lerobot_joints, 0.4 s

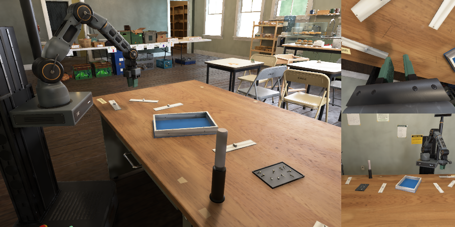R joints -41 32 104 0 45 -19, 405 299 155, 0 0 -100, 87 -50 0, 26. Torso joints 510. Base. Camera 612 -1064 514, 2 93 -38, 100 -3 -2
{"j1.pos": -40.8, "j2.pos": 32.2, "j3.pos": 103.7, "j4.pos": 0.2, "j5.pos": 44.6, "j6.pos": -19.3, "grip.pos": 27, "t1.pos": 510.1, "forward.pos": 0.0, "left.pos": 0.0, "turn_left.pos": 0.0}

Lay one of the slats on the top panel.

{"j1.pos": -45.2, "j2.pos": 48.5, "j3.pos": 84.3, "j4.pos": 0.5, "j5.pos": 47.5, "j6.pos": -24.7, "grip.pos": 27, "t1.pos": 510.1, "forward.pos": 0.0, "left.pos": 0.0, "turn_left.pos": 0.0}
